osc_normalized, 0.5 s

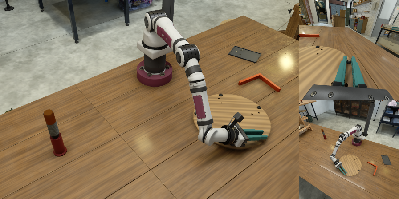R 560 76 31, 33 90 -30, 94 -34 0, 14. Camera 895 -709 867, -59 45 -67, 60 80 1

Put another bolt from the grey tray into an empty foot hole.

[-0.190, 0.186, 0.199, -0.151, 0.051, 0.087, 0.64]
